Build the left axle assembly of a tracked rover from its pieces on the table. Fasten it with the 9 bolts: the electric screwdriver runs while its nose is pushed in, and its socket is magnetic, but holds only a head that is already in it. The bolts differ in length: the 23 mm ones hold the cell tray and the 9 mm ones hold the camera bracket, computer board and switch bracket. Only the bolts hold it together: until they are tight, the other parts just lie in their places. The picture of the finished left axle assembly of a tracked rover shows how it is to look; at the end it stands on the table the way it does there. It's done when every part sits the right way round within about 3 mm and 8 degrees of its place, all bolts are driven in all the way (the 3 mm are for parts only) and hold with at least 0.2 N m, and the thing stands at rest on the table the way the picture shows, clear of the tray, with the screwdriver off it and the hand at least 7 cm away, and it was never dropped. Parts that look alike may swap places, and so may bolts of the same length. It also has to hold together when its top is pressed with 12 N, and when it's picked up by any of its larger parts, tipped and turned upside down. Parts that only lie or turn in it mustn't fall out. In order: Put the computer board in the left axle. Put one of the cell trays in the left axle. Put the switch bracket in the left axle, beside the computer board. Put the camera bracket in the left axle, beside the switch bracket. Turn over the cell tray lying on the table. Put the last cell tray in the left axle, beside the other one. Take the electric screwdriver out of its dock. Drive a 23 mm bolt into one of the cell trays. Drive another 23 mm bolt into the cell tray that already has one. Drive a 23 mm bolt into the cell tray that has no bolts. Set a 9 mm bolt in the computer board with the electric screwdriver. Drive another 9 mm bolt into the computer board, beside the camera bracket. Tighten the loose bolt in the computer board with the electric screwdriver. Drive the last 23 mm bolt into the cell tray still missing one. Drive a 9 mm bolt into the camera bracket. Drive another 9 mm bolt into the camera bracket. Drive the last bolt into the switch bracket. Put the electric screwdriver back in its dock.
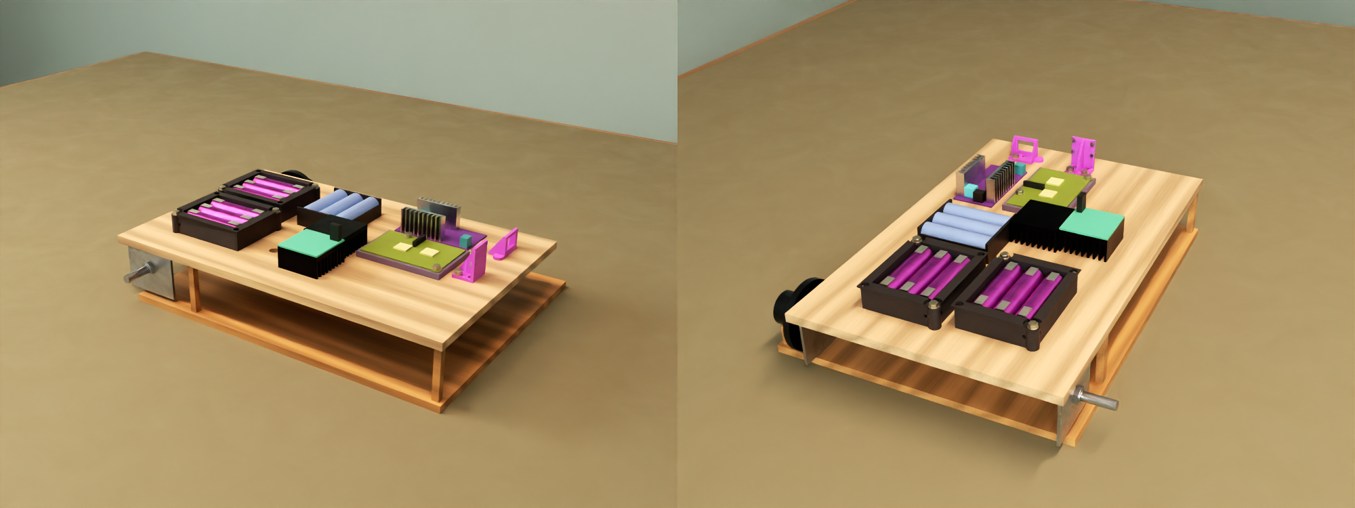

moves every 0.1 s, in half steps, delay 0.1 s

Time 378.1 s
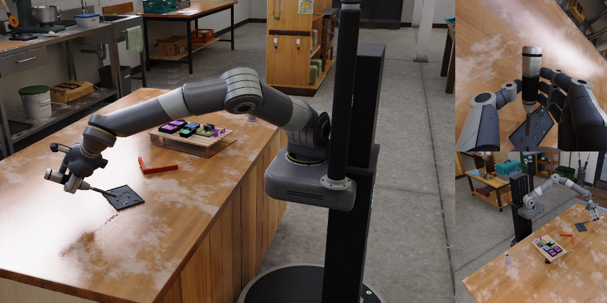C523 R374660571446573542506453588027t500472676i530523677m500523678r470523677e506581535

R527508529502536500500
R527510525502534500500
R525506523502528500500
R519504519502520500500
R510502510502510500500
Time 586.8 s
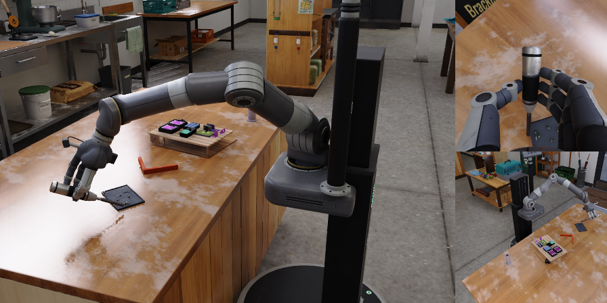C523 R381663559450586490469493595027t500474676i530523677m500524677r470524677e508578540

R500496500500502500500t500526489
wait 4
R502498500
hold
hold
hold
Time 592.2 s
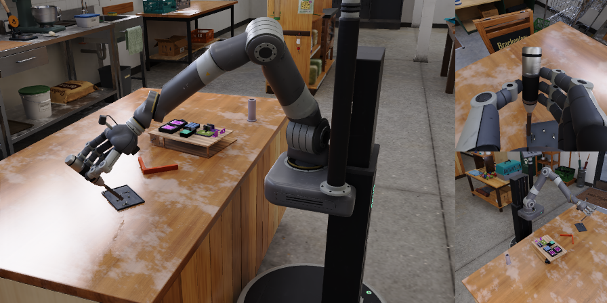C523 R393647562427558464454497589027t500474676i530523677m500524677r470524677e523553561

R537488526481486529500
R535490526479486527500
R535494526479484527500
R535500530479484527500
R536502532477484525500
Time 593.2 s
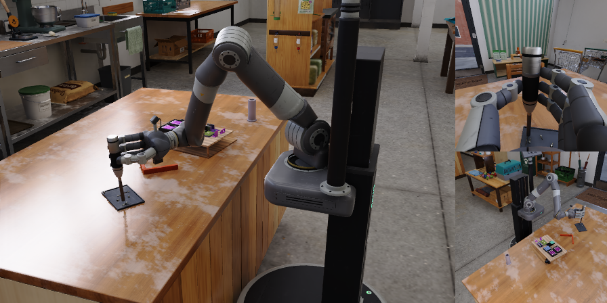C523 R412644577423500436436500577026t500474675i530523677m500524677r470524677e500562577

hold
hold
R500500500
hold
hold
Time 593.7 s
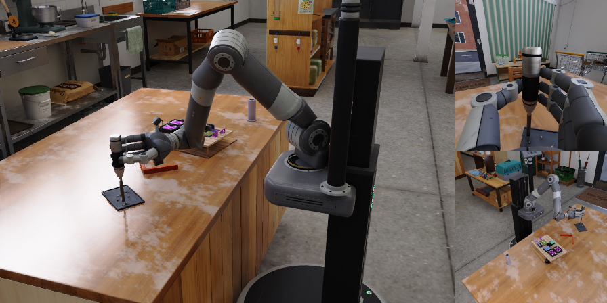C523 R412644578425497434434501575026t500474675i530523677m500524677r470524677e498564579

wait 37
R500502500
R498508500e490512494
R496510500
R498508498
R502506498498502500500
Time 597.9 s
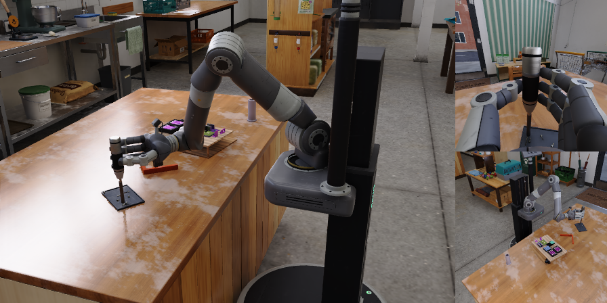C523 R412646578425497434434501575026t500474675i530523677m500524677r470524677e496566578

R506506498500506500500
R510504498500514500500
R516500495500522500500
R514498495500520500500
R506494498
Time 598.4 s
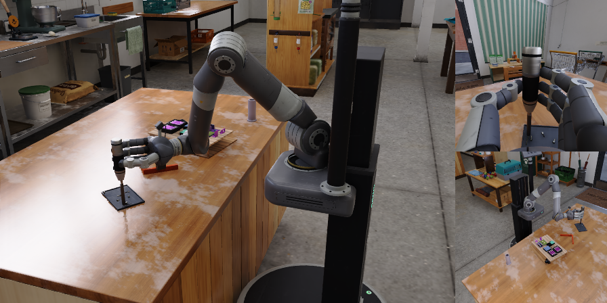C523 R414647578419497442442501581026t500474675i530523677m500524677r470524677e498564575

R500488500
R500482502
R498482498502500498500
R490488492506500492500
R479494481509500484500
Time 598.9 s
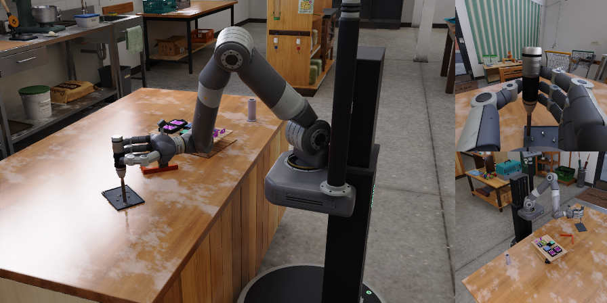C523 R414644577416498445445501584026t500474675i530523677m500524677r470524677e503561574

R467498474515500475500
R460500468521500471500
R458502468523500469500e553474481
R460506468523502469500
R460510466523506469500
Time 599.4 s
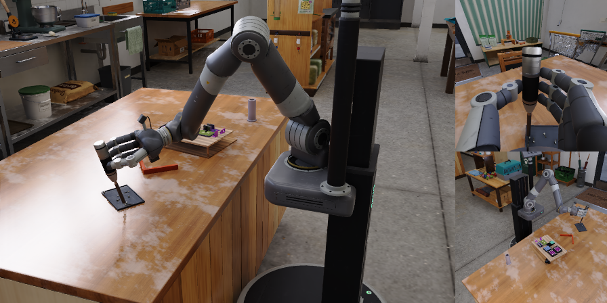C523 R405645570420524446444502583026t500474675i530523677m500524677r470524677e515554571

R462512468523508471500
R464514468525510473500
R467516472527512475500
R469518473527516477500
R471518477525518481500
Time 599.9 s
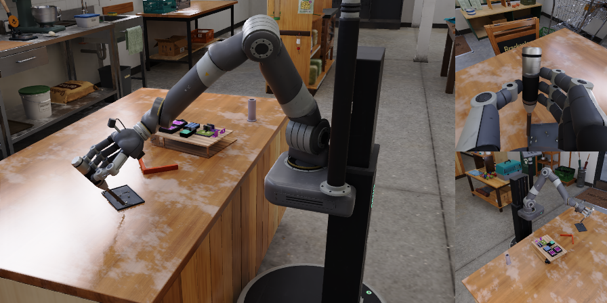C523 R395651561428556460450498587026t500474675i530523677m500524677r470524677e521553564

R473518483523518483500e497530442
R473518487521518483500
R475520489521518485500
R476520495523520487500
R478518497523524489500
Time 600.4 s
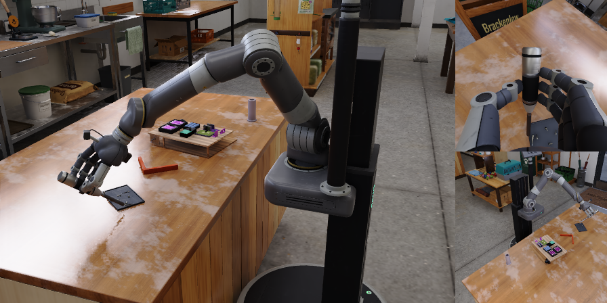C523 R387657558435574485464486592026t500474675i530523677m500524677r470524677e520562549

R480516497524528493500
R484512501524530499500
R488508503524530503500
R490506502524528503500
R490508500524528503500
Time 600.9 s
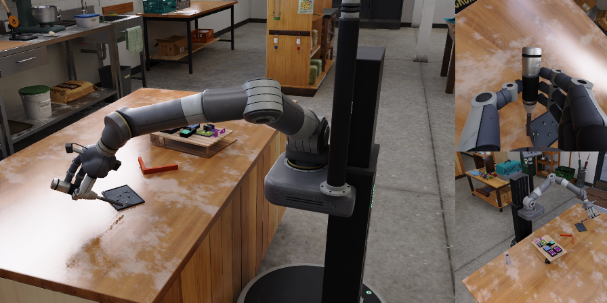C523 R382661558439577518487467594026t500474675i530523677m500523677r470524677e519588524

R492506502518522503500
R496504502512514501500
R498500504506508500500
R500500502
hold
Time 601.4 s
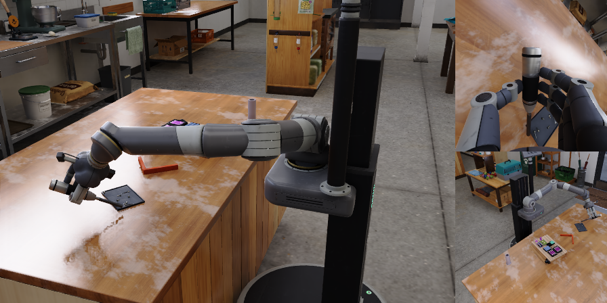C523 R381662559444572539503454589026t500474676i530523677m500523677r470524677e517607516

hold
hold
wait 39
R500498502
R500498510
R499500520
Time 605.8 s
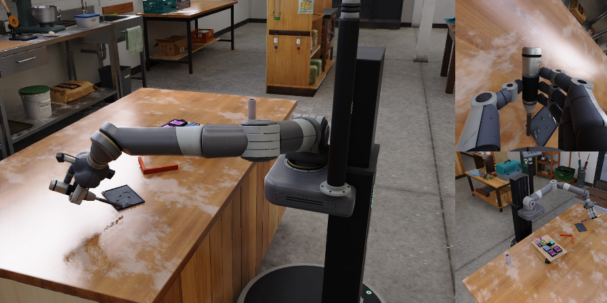C523 R381662559444572540503454589026t500474676i530523677m500523677r470524677e517607516

R499500528
R499502526500498498500
R501500514
hold
R502496500
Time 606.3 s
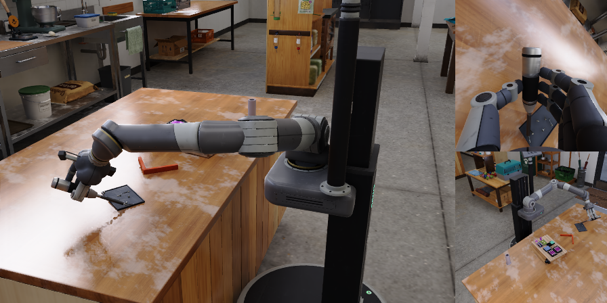C523 R380663564444573539502454589026t500474675i530523677m500523677r470524677e516605517

hold
hold
R502500500
R502506502e500512496
R504508504
R504504504
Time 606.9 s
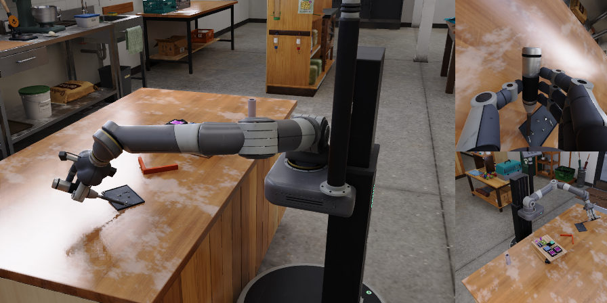C523 R381664565444573539502454589026t500474676i530523677m500523677r470524677e516606517

R506500502
R506500502
R508498502
R510498504
R510498502
